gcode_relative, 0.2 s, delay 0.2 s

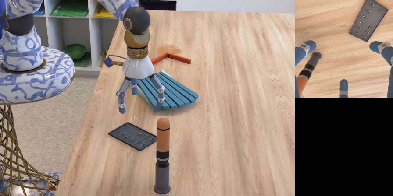R 508 -314 202, 2 3 -100, 67 74 3, 106, tips 0 -64 147, 52 30 147, -52 30 147. Base. Camera 632 -1567 903, -7 87 -48, 100 8 0

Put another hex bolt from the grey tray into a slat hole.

G91 G1 X5.4 Y16.8 Z-23.5 A-0.9 B0.2 C15.1 S78.6
M100 (thumb) 0.0 5.1 0.0
M100 (index) -5.8 -3.4 -1.0
M100 (middle) 4.4 -3.1 0.0
